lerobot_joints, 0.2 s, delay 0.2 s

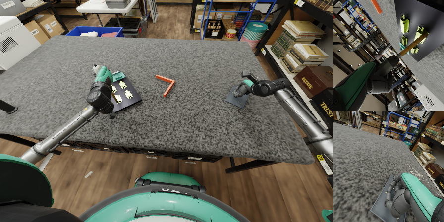R joints 31 46 -26 89 38 -54 49, 605 -311 22, 12 31 -94, 93 -37 -1, 0, tips 18 40 105, 19 53 107, 7 45 64, -10 43 57, -22 42 51. L joints 6 49 -20 126 -33 -70 -16, 511 378 175, 41 91 -8, -90 42 12, 0, tips 34 -64 103, 20 -39 66, 5 -38 66, -9 -34 62, -22 -32 59. Torso joints 230. Base. Camera 136 8 508, 55 7 -83, 10 -99 -2
{"right_j1.pos": 31.4, "right_j2.pos": 45.8, "right_j3.pos": -26.1, "right_j4.pos": 89.0, "right_j5.pos": 38.0, "right_j6.pos": -53.8, "right_j7.pos": 48.9, "right_grip.pos": 0, "right_thumb_x.pos": 17.7, "right_thumb_y.pos": 39.9, "right_thumb_z.pos": 105.3, "right_index_x.pos": 19.4, "right_index_y.pos": 53.0, "right_index_z.pos": 107.1, "right_middle_x.pos": 6.8, "right_middle_y.pos": 44.7, "right_middle_z.pos": 63.8, "right_ring_x.pos": -10.1, "right_ring_y.pos": 42.6, "right_ring_z.pos": 56.8, "right_little_x.pos": -21.9, "right_little_y.pos": 41.7, "right_little_z.pos": 51.5, "left_j1.pos": 6.4, "left_j2.pos": 48.9, "left_j3.pos": -19.7, "left_j4.pos": 126.0, "left_j5.pos": -33.1, "left_j6.pos": -69.7, "left_j7.pos": -15.7, "left_grip.pos": 0, "left_thumb_x.pos": 34.4, "left_thumb_y.pos": -64.3, "left_thumb_z.pos": 102.7, "left_index_x.pos": 20.0, "left_index_y.pos": -39.4, "left_index_z.pos": 66.2, "left_middle_x.pos": 5.2, "left_middle_y.pos": -38.1, "left_middle_z.pos": 66.1, "left_ring_x.pos": -9.5, "left_ring_y.pos": -34.0, "left_ring_z.pos": 61.9, "left_little_x.pos": -22.3, "left_little_y.pos": -32.3, "left_little_z.pos": 59.2, "t1.pos": 230.0, "forward.pos": 0.0, "left.pos": 0.0, "turn_left.pos": 0.0}

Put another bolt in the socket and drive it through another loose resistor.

{"right_j1.pos": 23.8, "right_j2.pos": 48.0, "right_j3.pos": -17.9, "right_j4.pos": 96.4, "right_j5.pos": 55.5, "right_j6.pos": -46.3, "right_j7.pos": 47.5, "right_grip.pos": 0, "right_thumb_x.pos": 18.6, "right_thumb_y.pos": 43.8, "right_thumb_z.pos": 104.3, "right_index_x.pos": 20.0, "right_index_y.pos": 48.9, "right_index_z.pos": 105.2, "right_middle_x.pos": 6.8, "right_middle_y.pos": 44.7, "right_middle_z.pos": 62.7, "right_ring_x.pos": -10.1, "right_ring_y.pos": 43.4, "right_ring_z.pos": 56.1, "right_little_x.pos": -21.6, "right_little_y.pos": 41.9, "right_little_z.pos": 51.2, "left_j1.pos": 9.1, "left_j2.pos": 48.9, "left_j3.pos": -19.6, "left_j4.pos": 128.3, "left_j5.pos": -30.6, "left_j6.pos": -71.4, "left_j7.pos": -19.8, "left_grip.pos": 0, "left_thumb_x.pos": 34.0, "left_thumb_y.pos": -65.3, "left_thumb_z.pos": 102.0, "left_index_x.pos": 20.7, "left_index_y.pos": -48.2, "left_index_z.pos": 59.0, "left_middle_x.pos": 4.8, "left_middle_y.pos": -46.0, "left_middle_z.pos": 59.1, "left_ring_x.pos": -10.3, "left_ring_y.pos": -41.4, "left_ring_z.pos": 54.4, "left_little_x.pos": -22.7, "left_little_y.pos": -41.5, "left_little_z.pos": 47.0, "t1.pos": 230.0, "forward.pos": 0.0, "left.pos": 0.1, "turn_left.pos": 0.0}
